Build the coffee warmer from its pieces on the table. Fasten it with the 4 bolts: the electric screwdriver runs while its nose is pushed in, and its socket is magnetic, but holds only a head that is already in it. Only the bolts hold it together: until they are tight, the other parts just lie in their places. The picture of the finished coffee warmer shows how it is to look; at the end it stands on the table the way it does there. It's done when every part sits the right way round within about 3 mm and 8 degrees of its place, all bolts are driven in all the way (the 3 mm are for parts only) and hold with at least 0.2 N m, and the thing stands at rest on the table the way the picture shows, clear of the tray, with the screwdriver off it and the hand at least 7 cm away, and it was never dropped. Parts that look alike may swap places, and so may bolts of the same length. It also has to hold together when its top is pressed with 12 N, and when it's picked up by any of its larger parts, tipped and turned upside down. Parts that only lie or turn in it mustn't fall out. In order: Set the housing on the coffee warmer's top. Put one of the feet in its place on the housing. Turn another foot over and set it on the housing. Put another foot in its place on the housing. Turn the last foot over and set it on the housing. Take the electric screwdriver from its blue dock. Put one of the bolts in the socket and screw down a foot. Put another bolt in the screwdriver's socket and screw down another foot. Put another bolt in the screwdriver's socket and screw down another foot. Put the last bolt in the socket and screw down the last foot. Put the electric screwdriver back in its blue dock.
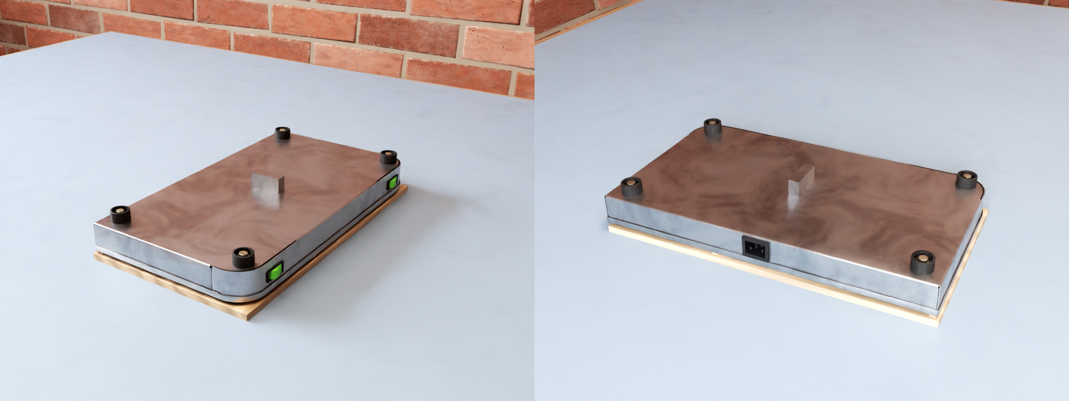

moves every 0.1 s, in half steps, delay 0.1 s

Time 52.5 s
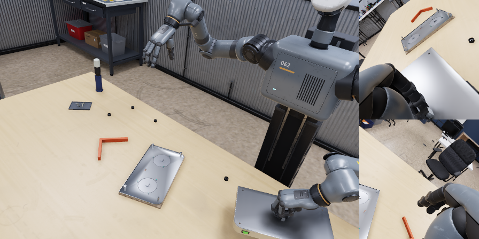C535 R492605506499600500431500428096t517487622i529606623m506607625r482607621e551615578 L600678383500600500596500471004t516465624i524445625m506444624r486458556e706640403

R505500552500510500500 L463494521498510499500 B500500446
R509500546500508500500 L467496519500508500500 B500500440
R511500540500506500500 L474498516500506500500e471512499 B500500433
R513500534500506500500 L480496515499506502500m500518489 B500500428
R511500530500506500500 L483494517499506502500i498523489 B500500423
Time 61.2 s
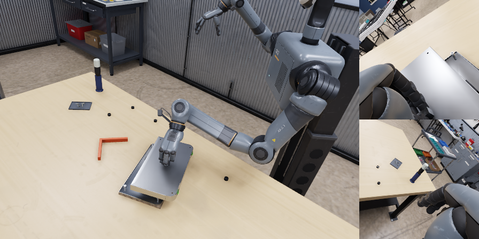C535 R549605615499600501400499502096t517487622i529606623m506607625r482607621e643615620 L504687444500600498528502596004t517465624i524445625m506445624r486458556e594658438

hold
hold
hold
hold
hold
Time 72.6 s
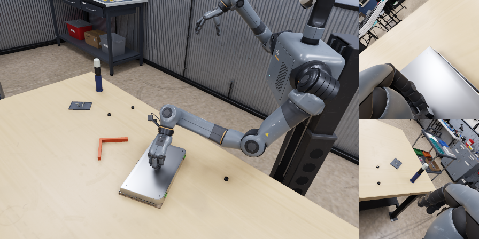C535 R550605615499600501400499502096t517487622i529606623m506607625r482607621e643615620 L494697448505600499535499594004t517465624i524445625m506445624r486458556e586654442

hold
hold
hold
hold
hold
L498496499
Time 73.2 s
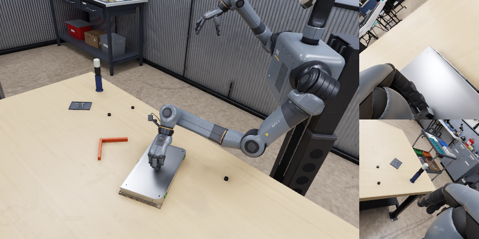C535 R549605615499600501400499502096t517487622i529606623m506607625r482607621e643615620 L494697448506600500535498594004t517465624i524445625m506445624r486458556e586654442

L497496498
L495496497
L495498497
L495498497
L493498495
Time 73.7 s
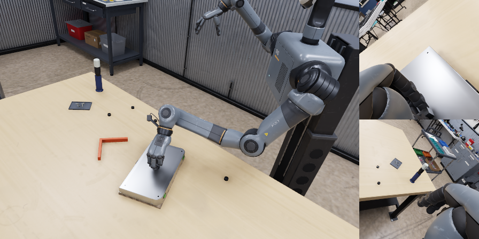C535 R549605615499600501400499502096t517487622i529606623m506607625r482607621e643615620 L493697447506600500535498594004t517465624i524445625m506445624r486458556e585653442

L495498497499500502500
L498498496i498522489
L500500497499500504500
L500500497499500504500m500515490
L500500497499500504500
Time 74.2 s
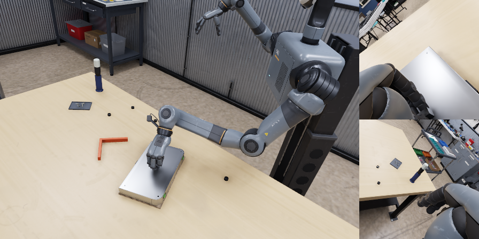C535 R550605615499600501400499502096t517487622i529606623m506607625r482607621e643615620 L493698447504600499535499594004t517466624i524446625m506446624r486458556e585653442

L502500497499500504500
L502502497m500515491
L504502498
L504502498
hold
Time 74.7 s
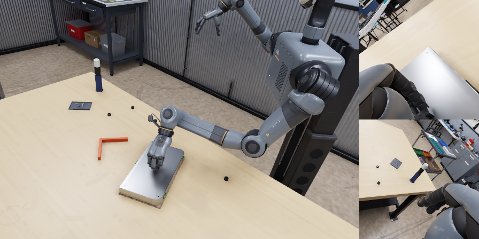C535 R550605615499600501400499502096t517487622i529606623m506607625r482607621e643615620 L493698447501600499535501594004t517466624i524446625m506446623r486458556e586654441

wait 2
Lt506462481
hold
L502506497t503480493i499512495m500508496
Lt501500500i500501500m500501500
L502502497499500502500t500501500i500499500m500499500
Lt500501500i500498500m500498500
Lt500501499i500498499m500498499
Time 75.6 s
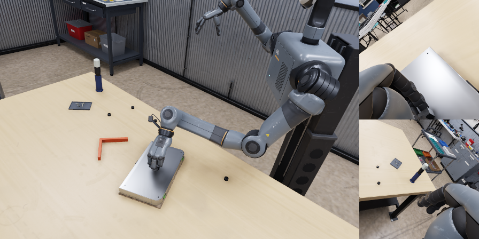C535 R550605615499600501400499502096t517487622i529606623m506607625r482607621e643615620 L493698447501600499535501594008t517469625i524445625m506445624r486458556e587654441

Li500497500m500497500
Lt499506499i501491500m500491500r500501504
Lt499510499i501487500m500487501r500502506
Lt499510500m500490501r500502507
Lt500508500r500501505
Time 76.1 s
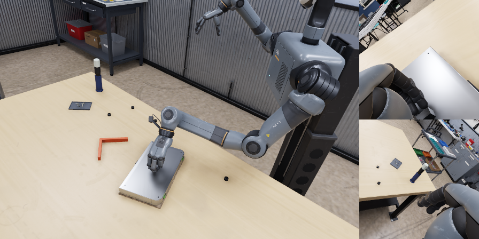C535 R550605615499600501400499502096t517487622i529606623m506607625r482607621e643615620 L493698447501600498535501594022t517474623i525436625m506436624r487459560e587655441

Lm500498500r500500504
Lt500502500
L499492502r500500502
L500478500t500499500
L500470500t500496500
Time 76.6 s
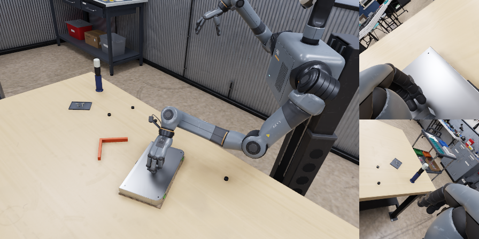C535 R550605615499600501400499502096t517487622i529606623m506607625r482607621e643615620 L493698447501600498535501594035t517481623i526430624m506430624r487460566e587654441

L500472500
L500478500t500497500
Lt500498500
hold
hold
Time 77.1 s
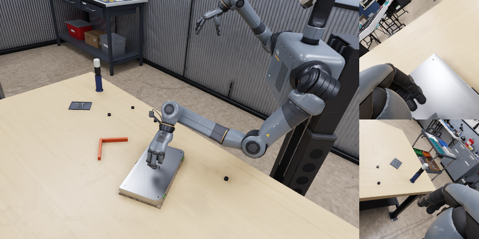C535 R550605615499600501400499502096t517487622i529606623m506607625r482607621e643615620 L493692447501600498535501594031t517477623i526430624m506430624r487460567e587654441

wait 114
Lt500502501i500496501m500502499
Lt500512502i501486503m500514490
Lt500525501i502475501m500521475
Lt501530498i503473498m500522459
Lt500525497i502479497m500512464
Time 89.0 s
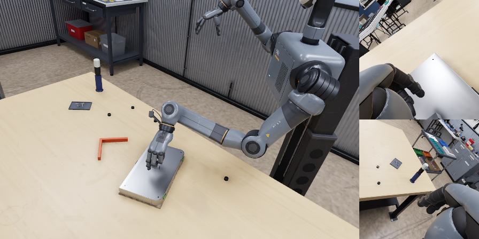C535 R550605615499600501400499502096t517487622i529606623m506607625r482607621e643615620 L493692447501600498535501594042t517488625i527415627m506444612r487460567e586654441

Lt500514497m500504478
hold
Lm500500497
hold
L502498501t500498501i500502501
L514494500t500495502i499505501
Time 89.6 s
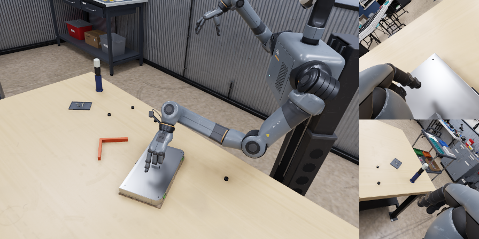C535 R550605615499600501400499502096t517487622i529606623m506607625r482607621e643615620 L493692447501600498535501594071t517513622i529396624m506456575r487460567e586654441

L534490500500504500500t500494502i499506501
L564492499500508500500t500490501i499510500
L587498498500512500500t500488500i499511497
L599500498500512500500t500490498i499510494e591530468
L603500499500512500500t500491493i499510488
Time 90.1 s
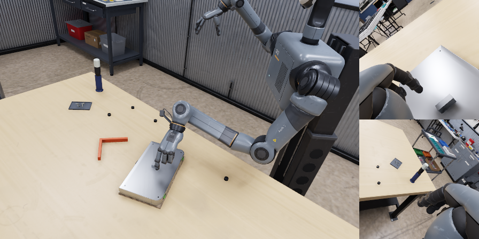C535 R549605615499600501400499502096t517487622i529606623m506607625r482607621e643615620 L503690447500600498539501592056t517503624i528407625m506456575r487460567e598659438

L606500499500512500500t500488485i499511486
L604500497498512499500t500489486i499510490
L603500499500512497500t500490491i499510496e596500465
L603502499501512498500t500490497i499506500
L603506499500512500500t500494499i499505500
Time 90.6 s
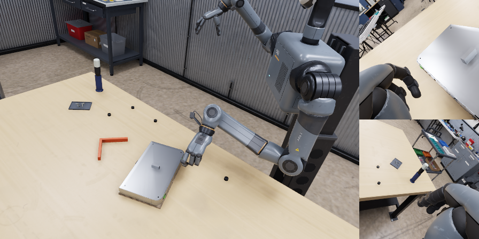C535 R550605615499600501400499502096t517487622i529606623m506607625r482607621e643615620 L533690447499600498550502586026t517484609i526427609m506456575r487460567e625663429

L602514501500514500500
L600526500500514500500e600464455
L596538499501514498500t500499500
L586546499501512498500
L573552500500510500500t500498500
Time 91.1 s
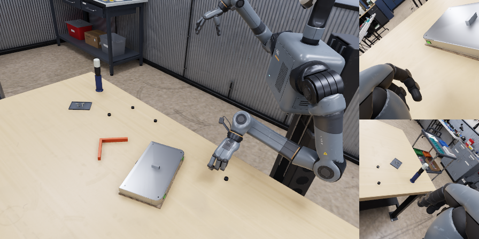C535 R550605615499600501400499502096t517487622i529606623m506607625r482607621e643615620 L558694446498600498560502580018t517478608i526431609m506456575r487460567e652655418

L553546501500508500500t500500499i500503499e538464470
L533534499500506500500t500496499i499506498m500500497r500500497
L516518499t500499500i500499500m500501500r500500501
L506506499i500498501m500500501r500500501
Li500497501
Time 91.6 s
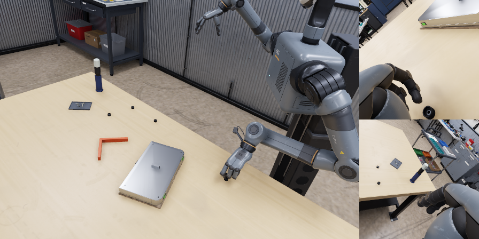C535 R550605615499600501400499502096t517487622i529606623m506607625r482607621e643615620 L573705446498600499566502575012t517474607i526435608m506456573r487460565e662647412

Lt500501500
hold
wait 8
L498504499
L496508499
L494510498
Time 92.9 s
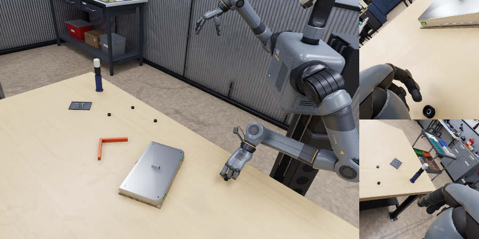C535 R550605615499600501400499502096t517487622i529606623m506607625r482607621e643615620 L573706446498600499566502575015t517475607i526432609m506456575r487460567e662647412

L495510497
L495508497
L494508498500502500500
L496510499
L497510498
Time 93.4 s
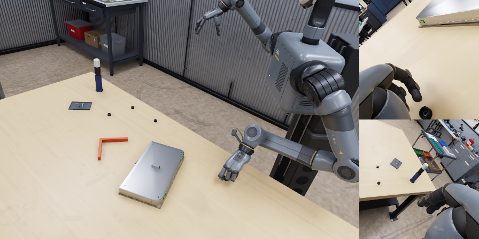C535 R550605615499600501400499502096t517487622i529606623m506607625r482607621e643615620 L572708446498600499566502575015t517475607i526432609m506456575r487460567e661648412

L498508499
L500508500
L500508500
L500508500
L500508500
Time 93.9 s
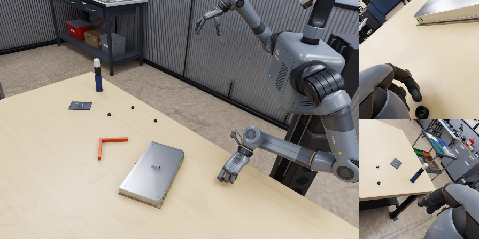C535 R550605615499600501400499502096t517487622i529606623m506607625r482607621e643615620 L571711445498600499566502575015t517475607i526432609m506456575r487460567e660648412

L500508500
L500508500
L500506500
L500500500
hold
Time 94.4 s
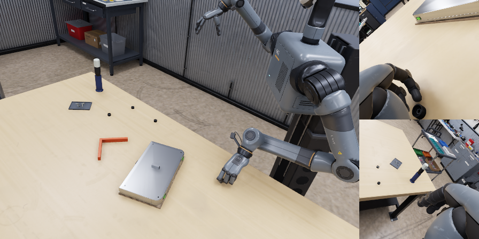C535 R550605615499600501400499502096t517487622i529606623m506607625r482607621e643615620 L571712445498600499566502575015t517475607i526432609m506456575r487460567e660648412

hold
hold
hold
Lt500500501
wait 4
Lt500501500
hold
L501500498
L502500497t500500501i500501500
L502500497t500494500i499507500
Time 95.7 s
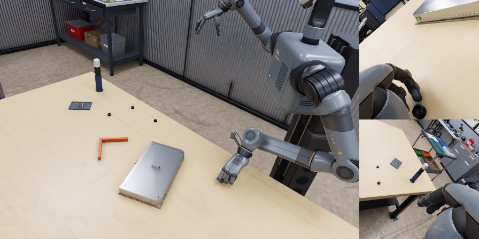C535 R550605615499600501400499502096t517487622i529606623m506607625r482607621e643615620 L571712445499600499566502575015t517475607i526432609m506456575r487460567e660648412

Lt500493500i499506500
Lt500497499i500502499m500500499r500500499
Lt500497499i500502499m500500497r500500497
Li500502499
Lm500500497r500500497
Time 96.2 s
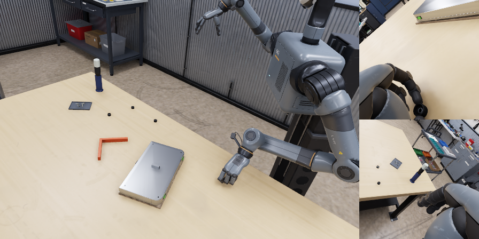C535 R550605615499600501400499502096t517487622i529606623m506607625r482607621e643615620 L572712445499600499566502575007t517470607i525437608m506456574r487460566e661648412

L500492500t501498499i500502499m500500497r500500497
L500480500t501497499i500503499m500500497r500500497
L500474500m500500497r500500497
L500476500m500500497r500500497
L500484500m500500497r500499498
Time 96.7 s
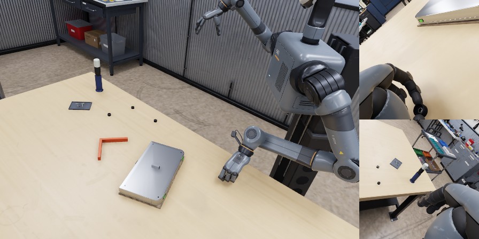C535 R550605615499600501400499502096t517487622i529606623m506607625r482607621e643615620 L571709445498600499566502575005t517469607i525439608m506456569r487460561e661647412

Li500503499m500500497
Lr500499499
Lt500497499r500499499
hold
hold
